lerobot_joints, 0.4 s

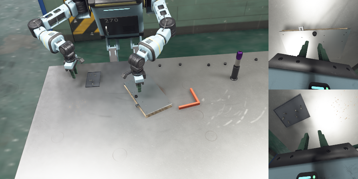R joints 106 57 -86 108 -97 87 -28, 482 -293 120, 0 0 -100, 98 -18 0, 32. L joints 113 15 -97 60 -89 81 -35, 627 113 106, 0 -1 -100, -98 -18 0, 32. Torso joints 410. Base. Camera 1813 155 1287, -70 -4 -71, 2 100 -8
{"right_j1.pos": 105.6, "right_j2.pos": 56.7, "right_j3.pos": -85.5, "right_j4.pos": 108.3, "right_j5.pos": -96.9, "right_j6.pos": 87.4, "right_j7.pos": -28.3, "right_grip.pos": 29, "left_j1.pos": 112.8, "left_j2.pos": 15.2, "left_j3.pos": -96.7, "left_j4.pos": 60.5, "left_j5.pos": -89.1, "left_j6.pos": 81.4, "left_j7.pos": -34.5, "left_grip.pos": 29, "t1.pos": 409.9, "forward.pos": 0.0, "left.pos": 0.0, "turn_left.pos": 0.0}

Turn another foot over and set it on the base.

{"right_j1.pos": 105.6, "right_j2.pos": 56.5, "right_j3.pos": -85.5, "right_j4.pos": 108.3, "right_j5.pos": -96.9, "right_j6.pos": 87.5, "right_j7.pos": -28.2, "right_grip.pos": 29, "left_j1.pos": 112.8, "left_j2.pos": 15.4, "left_j3.pos": -96.7, "left_j4.pos": 60.6, "left_j5.pos": -89.1, "left_j6.pos": 81.3, "left_j7.pos": -34.6, "left_grip.pos": 29, "t1.pos": 409.9, "forward.pos": -11.1, "left.pos": 49.4, "turn_left.pos": 0.0}
